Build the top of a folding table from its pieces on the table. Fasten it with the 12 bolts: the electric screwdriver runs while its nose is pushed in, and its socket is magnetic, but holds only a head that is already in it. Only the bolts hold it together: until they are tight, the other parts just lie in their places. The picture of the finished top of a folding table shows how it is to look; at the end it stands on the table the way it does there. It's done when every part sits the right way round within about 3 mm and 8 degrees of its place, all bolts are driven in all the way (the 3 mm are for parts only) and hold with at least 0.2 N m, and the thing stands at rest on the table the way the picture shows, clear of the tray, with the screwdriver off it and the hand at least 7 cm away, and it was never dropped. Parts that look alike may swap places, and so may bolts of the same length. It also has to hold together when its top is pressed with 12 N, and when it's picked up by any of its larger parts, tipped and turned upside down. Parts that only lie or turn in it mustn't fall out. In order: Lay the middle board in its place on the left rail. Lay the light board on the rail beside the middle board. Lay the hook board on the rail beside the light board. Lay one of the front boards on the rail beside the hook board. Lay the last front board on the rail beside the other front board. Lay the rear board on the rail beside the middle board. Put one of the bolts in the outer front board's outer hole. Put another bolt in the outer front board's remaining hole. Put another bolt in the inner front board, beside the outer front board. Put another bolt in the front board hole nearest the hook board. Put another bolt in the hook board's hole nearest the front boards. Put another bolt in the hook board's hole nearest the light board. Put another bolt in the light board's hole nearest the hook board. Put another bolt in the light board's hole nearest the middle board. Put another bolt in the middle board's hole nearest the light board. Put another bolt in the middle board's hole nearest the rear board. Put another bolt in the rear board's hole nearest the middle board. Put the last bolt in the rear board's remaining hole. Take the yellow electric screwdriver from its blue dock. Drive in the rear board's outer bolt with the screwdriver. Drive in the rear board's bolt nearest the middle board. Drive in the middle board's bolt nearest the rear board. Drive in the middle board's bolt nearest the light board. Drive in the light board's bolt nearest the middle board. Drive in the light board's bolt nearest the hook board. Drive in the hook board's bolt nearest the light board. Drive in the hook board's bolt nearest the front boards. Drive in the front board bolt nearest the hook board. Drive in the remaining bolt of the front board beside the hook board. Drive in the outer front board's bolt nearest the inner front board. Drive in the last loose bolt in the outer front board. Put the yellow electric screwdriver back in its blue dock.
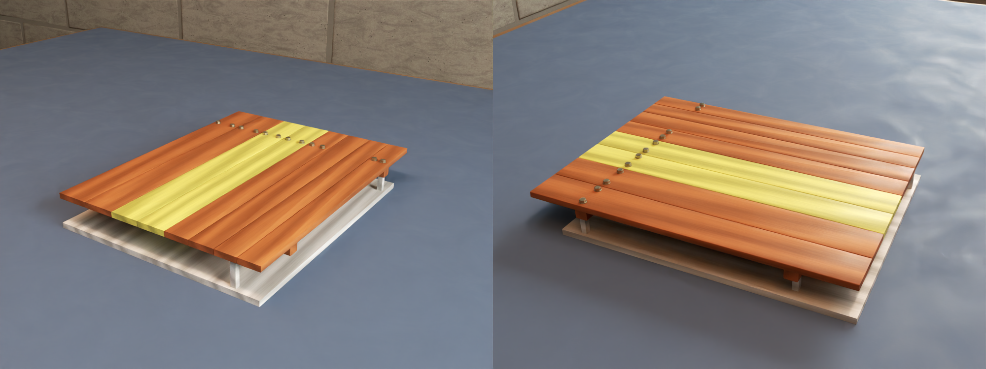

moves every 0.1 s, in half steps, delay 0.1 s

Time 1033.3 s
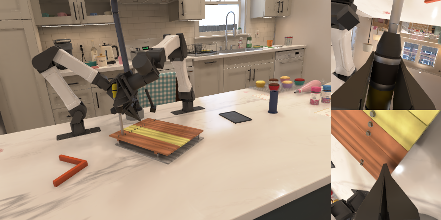C517 R465586510570571500429570509000 L444557469409541501500503400032

hold
hold
hold
hold
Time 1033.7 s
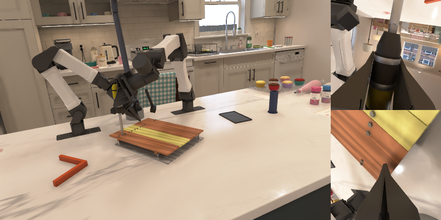C517 R465586510570572500429570509000 L444557469409540502499503400032

hold
L532608522
hold
L534608518
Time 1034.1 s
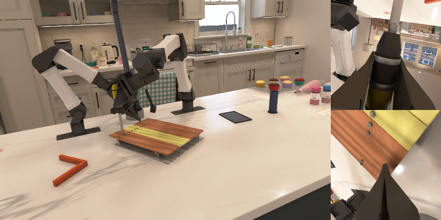C517 R465586510570572500429570509000 L444557470409540502499503400032

hold
L533608520
hold
hold
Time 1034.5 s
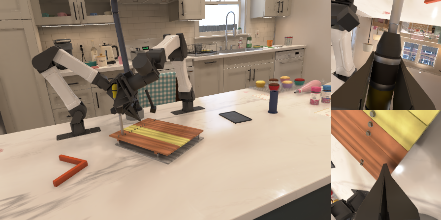C517 R465586510570572500429570509000 L444557469409540501500502400032

L532610522
L532610522
L530610521
hold
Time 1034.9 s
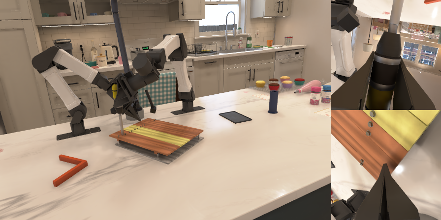C517 R465586510570572500429570509000 L444557470408540502499502400032

L533610520
hold
hold
hold
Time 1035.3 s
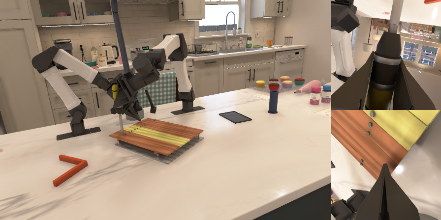C517 R465586510570572500429570509000 L444557470408540502499502400032

hold
L530610521
hold
L533610520
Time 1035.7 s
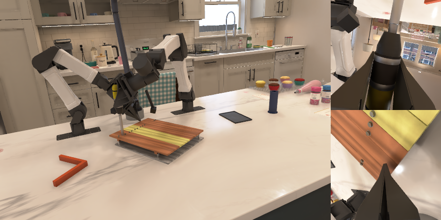C517 R465586510570572500429570509000 L444557470409540502499503400032

hold
L529612523
L531612524
L532612522
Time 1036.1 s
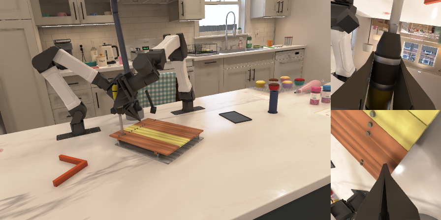C517 R465586510570571500429570509000 L444558470408540502499503400032

hold
hold
hold
L530612521
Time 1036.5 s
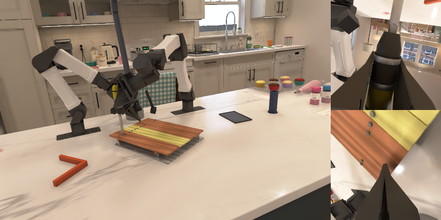C517 R465586510570572500429570509000 L444558470408540501499502400032

hold
hold
hold
hold
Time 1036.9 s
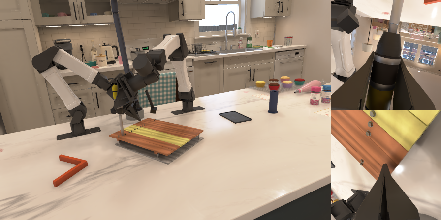C517 R465586510570572500429570509000 L444558470408540501500502400032

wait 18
L530610521
L530608521532490470500
L529602519529490471500
L523588518526490474500
L522574514522492479500
